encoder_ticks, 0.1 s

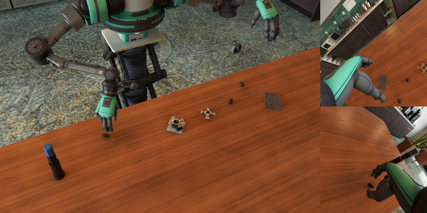R joints 36 66 -53 123 29 -87 94, 426 -288 844, -6 5 -100, 76 -65 -8, 43, tips 15 18 124, 23 76 125, 7 76 126, -10 40 66, -22 39 60. L joints 40 61 6 111 64 -102 16, 463 401 1143, 0 0 -100, -100 0 0, 96, tips 15 12 123, 21 -106 124, 4 -106 125, -13 -107 122, -28 -104 102. Torso joints 278. Base. Camera 1290 -500 1810, -63 33 -70, 44 90 2
2455,2795,1443,3451,2377,1053,3113,43,15,18,124,23,76,125,7,76,126,-10,40,66,-22,39,60,2498,2744,2113,3309,2771,886,2227,96,15,12,123,21,-106,124,4,-106,125,-13,-107,122,-28,-104,102,278,0,0,2048

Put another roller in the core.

2406,2862,1435,3473,2319,1116,3147,44,15,18,124,23,76,125,7,76,125,-10,40,65,-22,39,59,2499,2744,2112,3308,2770,887,2227,96,15,12,123,21,-106,124,4,-106,125,-13,-107,122,-28,-104,102,278,0,0,2048
